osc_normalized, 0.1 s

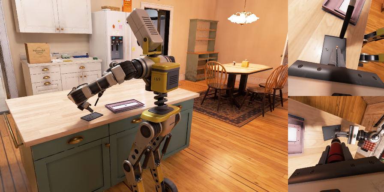R 466 66 206, 0 58 -82, -26 79 56, 35. L 469 186 53, 0 -67 -74, -100 0 0, 2. Base. Camera -730 1027 620, 60 -74 -30, -77 -63 2

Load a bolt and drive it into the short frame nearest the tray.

[0.000, 0.000, 0.000, 0.000, 0.000, 0.000, 1.00, -0.002, -0.014, 0.019, 0.000, 0.000, 0.000, 1.00, 0.000, 0.000, 0.000]
